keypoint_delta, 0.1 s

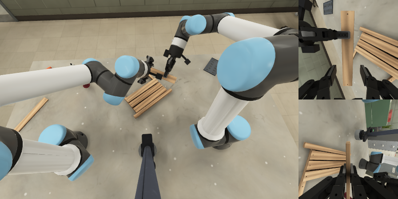R 97 642 487, -36 62 -69, -28 -78 -56, 7. L -1 596 468, 28 79 55, -36 62 -70, 58. Camera 844, 0 89 45, 100 0 0

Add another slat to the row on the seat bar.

R500500500498494496502505504 L501502502
